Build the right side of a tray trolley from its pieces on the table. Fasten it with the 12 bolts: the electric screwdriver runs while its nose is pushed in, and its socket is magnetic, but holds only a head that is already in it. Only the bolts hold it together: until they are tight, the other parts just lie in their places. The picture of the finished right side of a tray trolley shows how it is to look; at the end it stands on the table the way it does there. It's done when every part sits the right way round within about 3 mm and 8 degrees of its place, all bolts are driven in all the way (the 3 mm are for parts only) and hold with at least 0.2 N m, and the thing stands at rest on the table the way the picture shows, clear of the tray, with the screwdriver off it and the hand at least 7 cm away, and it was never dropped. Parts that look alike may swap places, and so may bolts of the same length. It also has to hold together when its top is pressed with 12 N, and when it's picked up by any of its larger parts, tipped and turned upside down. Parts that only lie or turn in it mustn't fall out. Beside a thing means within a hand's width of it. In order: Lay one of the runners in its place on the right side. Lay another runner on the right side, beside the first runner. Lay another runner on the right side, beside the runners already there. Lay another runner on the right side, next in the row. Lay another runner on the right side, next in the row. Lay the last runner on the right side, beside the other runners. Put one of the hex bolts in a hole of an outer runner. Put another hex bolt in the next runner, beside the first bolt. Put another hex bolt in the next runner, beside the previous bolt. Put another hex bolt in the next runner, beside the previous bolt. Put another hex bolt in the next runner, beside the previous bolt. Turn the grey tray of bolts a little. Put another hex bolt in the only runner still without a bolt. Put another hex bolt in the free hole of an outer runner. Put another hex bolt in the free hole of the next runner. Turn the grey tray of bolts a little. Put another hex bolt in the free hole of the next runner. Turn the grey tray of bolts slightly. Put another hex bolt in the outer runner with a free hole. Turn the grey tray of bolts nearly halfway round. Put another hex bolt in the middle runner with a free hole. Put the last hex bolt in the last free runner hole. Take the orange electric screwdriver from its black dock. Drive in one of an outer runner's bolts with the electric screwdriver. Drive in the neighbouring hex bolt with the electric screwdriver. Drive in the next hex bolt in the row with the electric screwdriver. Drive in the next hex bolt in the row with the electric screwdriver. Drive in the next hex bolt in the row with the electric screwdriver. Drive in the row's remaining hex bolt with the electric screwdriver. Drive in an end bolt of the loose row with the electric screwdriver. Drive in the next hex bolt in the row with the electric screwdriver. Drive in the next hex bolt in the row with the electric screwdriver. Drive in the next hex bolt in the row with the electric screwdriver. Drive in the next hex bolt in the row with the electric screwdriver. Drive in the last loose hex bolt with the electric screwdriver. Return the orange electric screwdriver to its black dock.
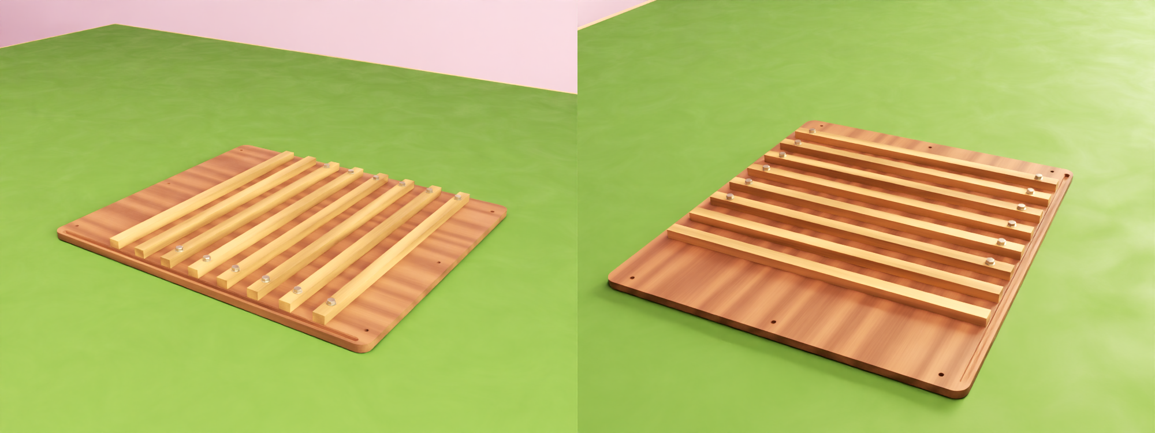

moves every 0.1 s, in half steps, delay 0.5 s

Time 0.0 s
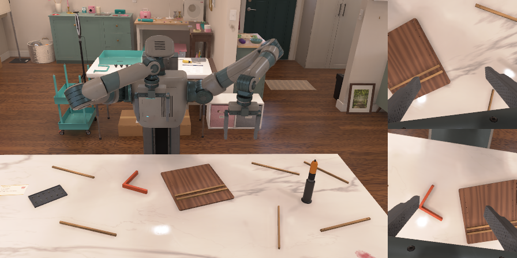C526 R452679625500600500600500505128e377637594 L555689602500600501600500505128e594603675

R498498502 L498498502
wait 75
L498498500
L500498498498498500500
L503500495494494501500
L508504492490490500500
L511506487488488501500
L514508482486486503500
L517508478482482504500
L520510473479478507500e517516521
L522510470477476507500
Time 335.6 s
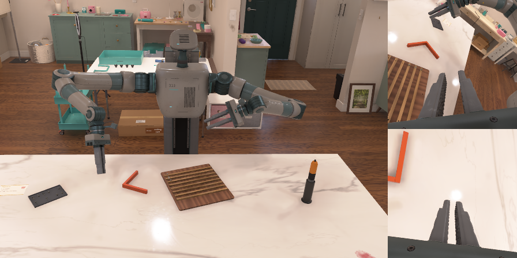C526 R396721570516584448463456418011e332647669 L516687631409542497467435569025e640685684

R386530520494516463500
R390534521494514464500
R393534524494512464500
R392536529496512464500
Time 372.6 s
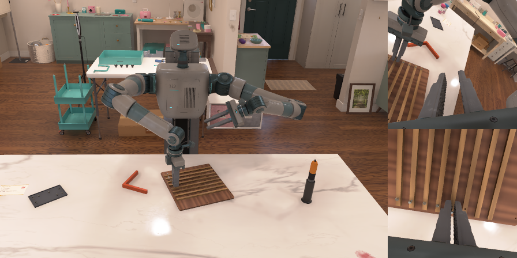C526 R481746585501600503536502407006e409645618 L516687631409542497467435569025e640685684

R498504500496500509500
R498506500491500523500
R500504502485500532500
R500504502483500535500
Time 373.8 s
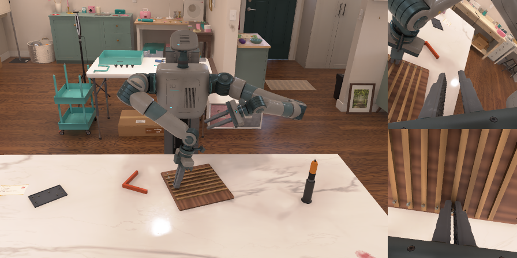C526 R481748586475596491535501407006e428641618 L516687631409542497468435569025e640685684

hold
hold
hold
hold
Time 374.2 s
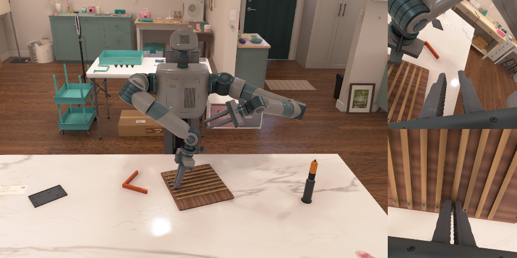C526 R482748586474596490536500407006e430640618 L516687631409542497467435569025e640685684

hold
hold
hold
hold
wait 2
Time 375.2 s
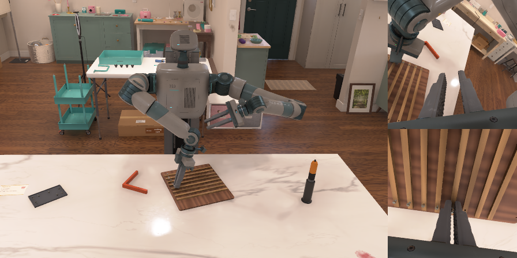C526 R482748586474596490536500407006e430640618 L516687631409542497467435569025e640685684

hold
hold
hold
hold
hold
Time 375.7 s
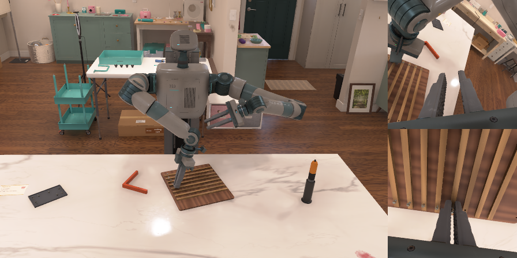C526 R482748586474596490536500407006e430640618 L516687631409542497467435569025e640685684

hold
hold
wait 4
R498500502500500500515
R498500502500500500507
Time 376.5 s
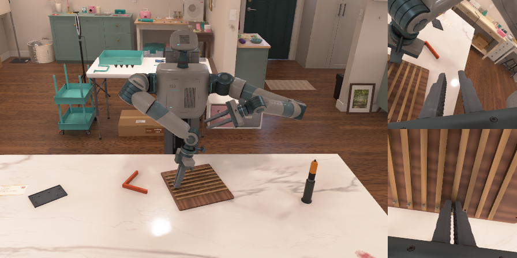C526 R482748586474596490536500407006e430640618 L516687631409542497467435569025e640685684

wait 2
R498496502
R498492502
R496486501
R494476499500502500500
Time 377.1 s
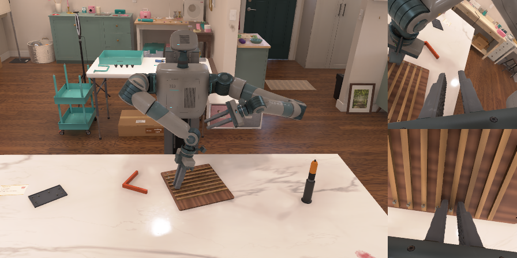C526 R482748586474596491536500407013e430640618 L516687631409542497467435569025e640685684

R485466495498508498500
R468458487495516497500
R447458473494528493540
R423462458492540492540e438478506
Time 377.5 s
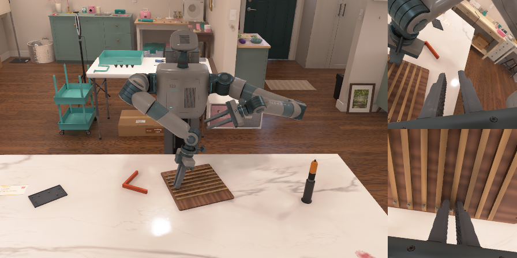C526 R482748586474596491536501407013e430640618 L516687631409542497467435569025e640685684

R406466448490550490540
R396470442488556491540
R391476443488560491540
R385478446490562490527e406522511
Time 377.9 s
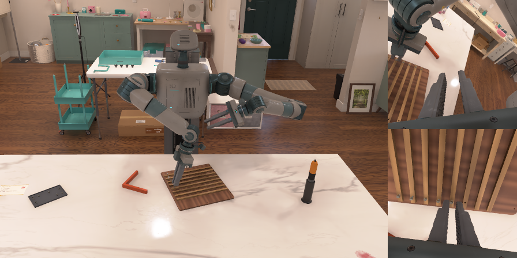C526 R479743585474596490531499405013e427637619 L516687631409542497468435569025e640685684

R380480451489564488500
R375484457490564490500
R374484461488566491500
R377484464490566490500
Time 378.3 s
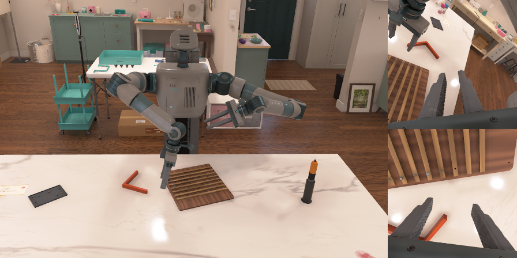C526 R464736576477597492503492400091e413633620 L516687631409542497467435569025e640685684

R378484468490566490500e419526523
R376484471491566490500
R376486477492568492500
R375486481492568492500
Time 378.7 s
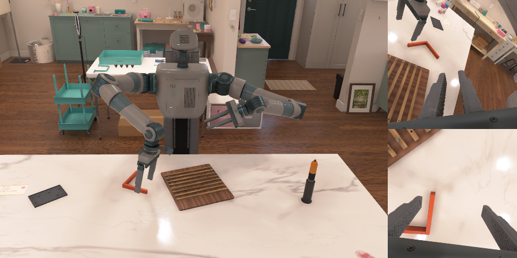C526 R443733566481598494463487408118e396635623 L516687631409542497467435569025e640685684

R374486488492568492500
R372486494494568491500
R370488499494568493500
R369490503496568493500e447524530
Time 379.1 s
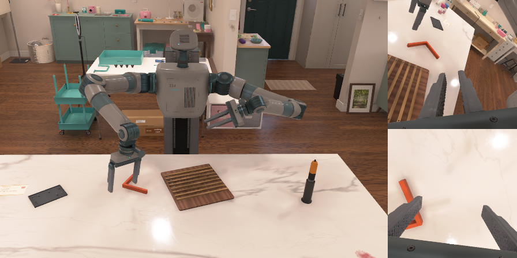C526 R420731559486599495428486433118e381638628 L516687631409542497467435569025e640685684

R370492507496566493500
R372494513496566493500
R373494517497566495500
R372496523499566494500
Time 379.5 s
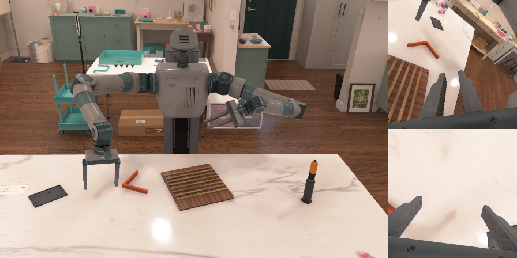C526 R397728556490599496405489470118e369640634 L516687631409542497467435569025e640685684

R373496529499564494500
R375496535499564494500
R381496537501560496500
R395498534501552496500
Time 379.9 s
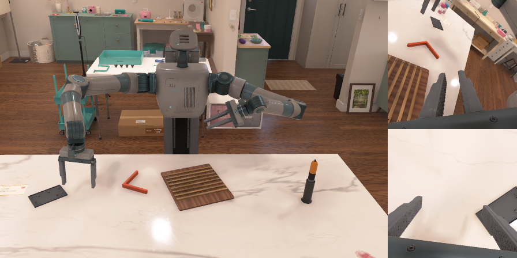C526 R374727557494600498401494513118e358644640 L516687631409542497467435569025e640685684

R418498527502542498500
R441496522500530498500
R464496514500520500500
R481496508
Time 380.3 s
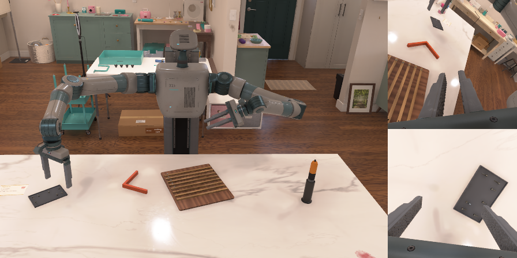C526 R350727561498600499415499552118e350647647 L516687631409542497467435569025e640685684

hold
hold
hold
hold
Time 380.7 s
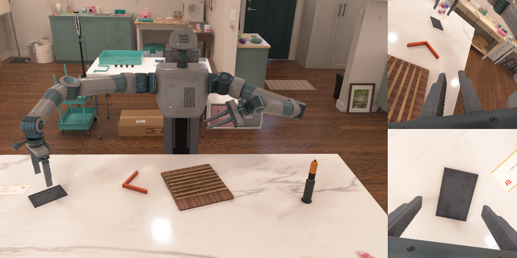C526 R334727566501600500433500574118e346649650 L516687631409542497467435569025e640685684

hold
hold
hold
hold
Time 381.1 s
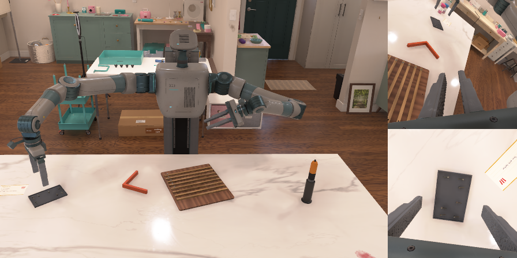C526 R331727567500600500436500577118e346649650 L516687631409542497467435569025e640685684

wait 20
R501504504
R505516503
R507536505
R510562508
R511578512
R511582512
R509570510
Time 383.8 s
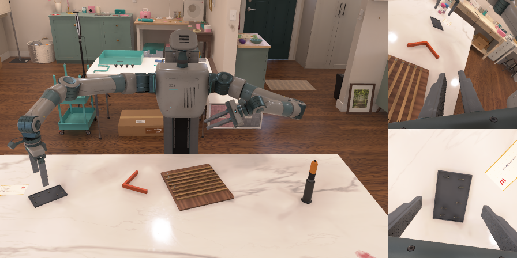C526 R332727567500600500436500577118e346649650 L516687631409542497467435569025e640685684

R506556507
R505540503
R502530502
R502522502
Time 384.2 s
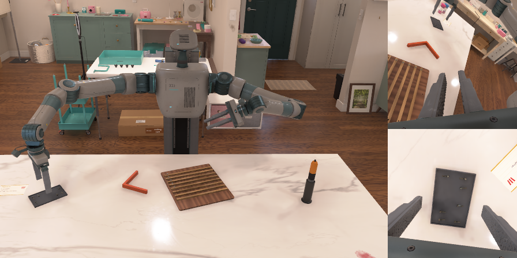C526 R333739568500600500436500577118e345654651 L516687631409542497467435569025e640685684

R500516502
R502510502e508502492
hold
hold
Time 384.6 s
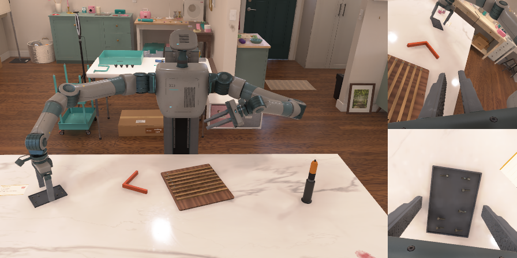C526 R334749569500600500436500577118e344659650 L516687631409542497467435569025e640685684

hold
hold
R500498502500500500460
R500498502500500500460
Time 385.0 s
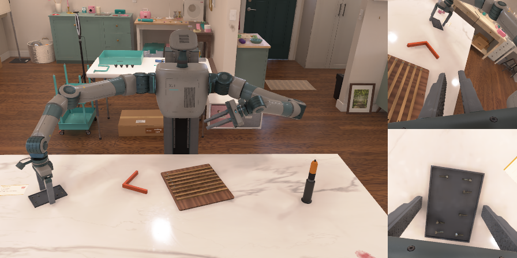C526 R334753569500600500436500577118e345661650 L516687631409542497467435569025e640685684

R500498502500500500460
R500496502498500500490
R500496502498500500490
R500496502498500500490
hold
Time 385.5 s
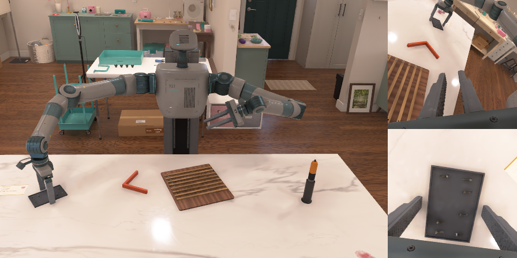C526 R334753569500600500436500577107e345660650 L516687631409542497467435569025e640685684

hold
hold
hold
hold
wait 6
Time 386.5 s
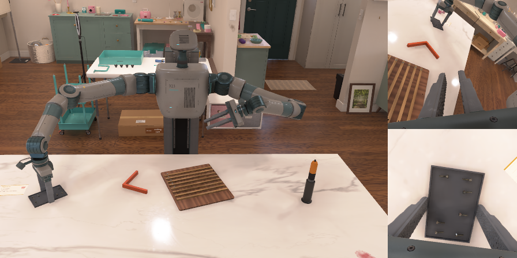C526 R334753569500600500436500577096e345660650 L516687631409542497467435569025e640685684

hold
hold
hold
R502494502
R502492502500500500500
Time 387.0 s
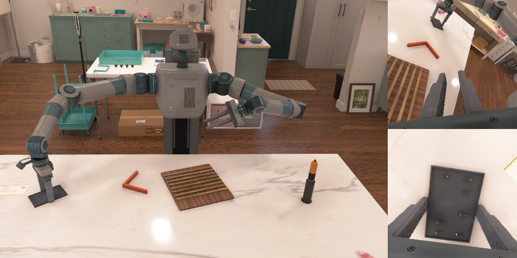C526 R334753569500600500436500577096e345660650 L516687631409542497467435569025e640685684

R502490502
hold
R502488502500498500500
R502486502500494500500
R502486502500488500500
R502486502498480500500
R500488502498472500500
R501484504500468500500
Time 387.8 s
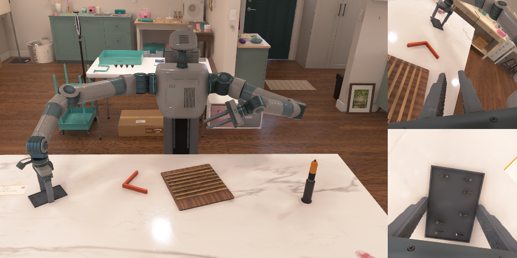C526 R334753569500600500436500577096e345660650 L516687631409542497467435569025e640685684

R501486504500464500500
R503488503500462500500
R503490503500464500500
R502490502500468500500
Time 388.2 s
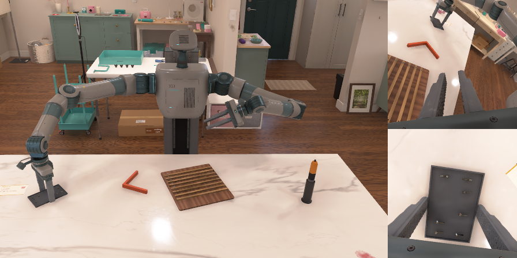C526 R334752569500600500429500571096e345660650 L516687631409542497467435569025e640685684

R502492502500474500500
R502494502500478500500
R503494503500486500500
R503494503498492500500
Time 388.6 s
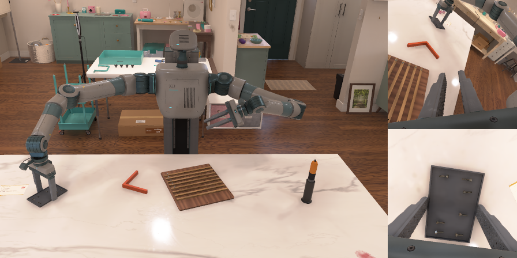C526 R334751569500600500415500552096e344660651 L516687631409542497467435569025e640685684

R503494503
R500494502
R500494502
R502496502
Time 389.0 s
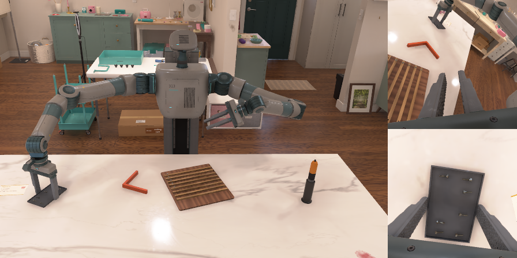C526 R334752569500600500407500537096e344661650 L516687631409542497467435569025e640685684

hold
R503494503500498500500
hold
hold
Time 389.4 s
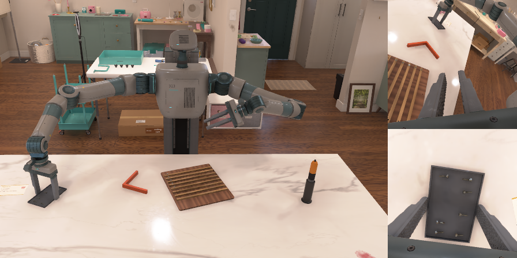C526 R334752569500600499406501535096e344661651 L516687631409542497467435569025e640685684

R500494502
hold
hold
hold
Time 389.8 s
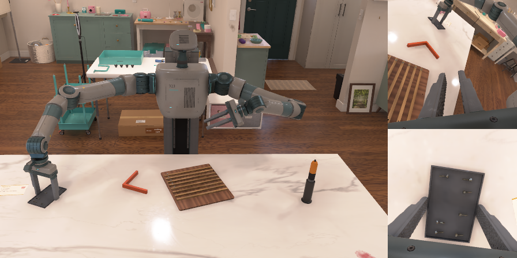C526 R334753569500600500406500535096e344661650 L516687631409542497467435569025e640685684

hold
hold
hold
hold
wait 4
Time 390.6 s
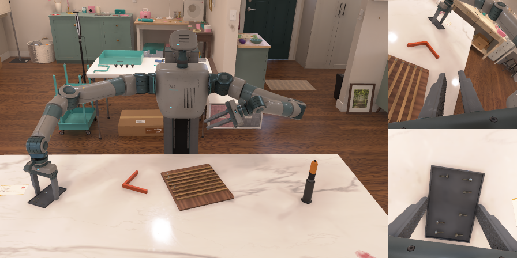C526 R334753569500600500406500535096e344661650 L516687631409542497467435569025e640685684

hold
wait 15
R503500503500500500522
hold
hold
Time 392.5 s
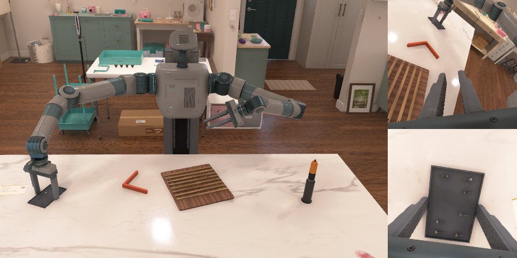C526 R334753569500600500406500534096e344661650 L516687631409542497467435569025e640685684

hold
R500498502
R500492502
R500484502
R500474502498504502500
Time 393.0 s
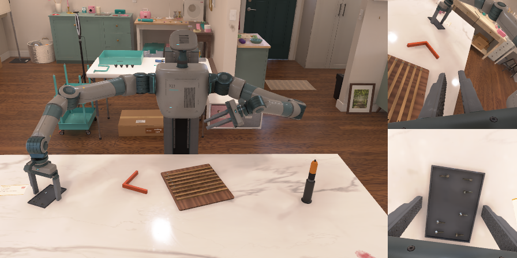C526 R334753569500600500406500534118e345661650 L516687631409542497467435569025e640685684

R500468502499508504500
R502464500500516510500
R503462497502524518460
R505466493502534528460
R504470491502544534460e530488469
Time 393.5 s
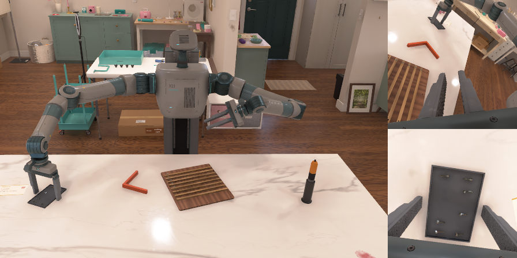C526 R334752569500600500406500534118e344661650 L516687631409542497467435569025e640685684

R506478488499550541460
R506484490496554544460e545504455
R508486488492556547460e551508452
R506484488488556548466 Le497504497
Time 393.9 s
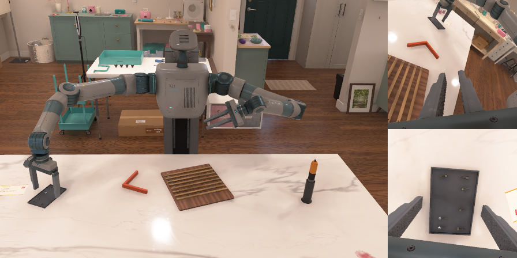C526 R334746568494600500410495543103e345657650 L516687631409542497467435569025e640685684

R506486488484554549500
R504492491481550550500e560526449
R506492488477548550500
R506496490475546551500
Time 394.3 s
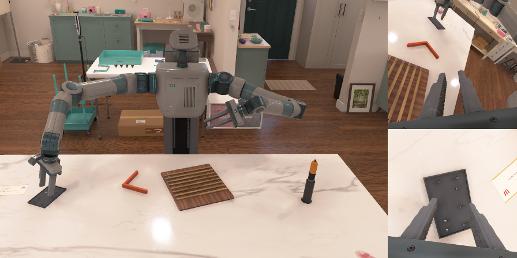C526 R335742566471596505430475567045e350655645 L516687631409542497467435569025e640685684

R506498490473544551500
R506498490469540552500
R508502490468536550500
R508506492471530545500
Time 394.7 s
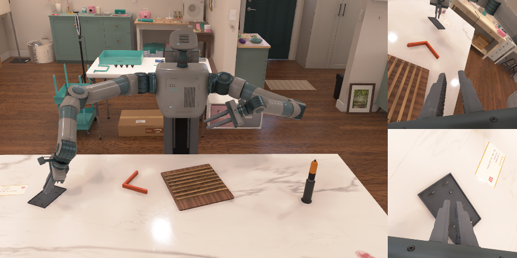C526 R336740564447584511466467588011e360657636 L516687631409542497467435569025e640685684

R509512494475522536500
R505516497481516527500
R502520500489510517500
R500520502494504510500
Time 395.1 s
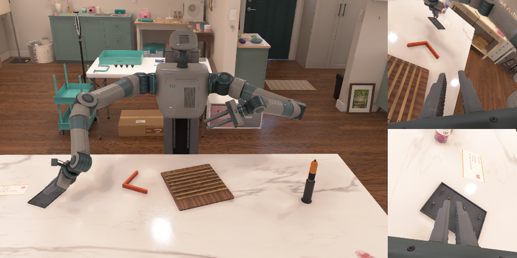C526 R337740562427566517502478597011e372663628 L516687631409542497467435569025e640685684

R499516504
R501510504
hold
hold
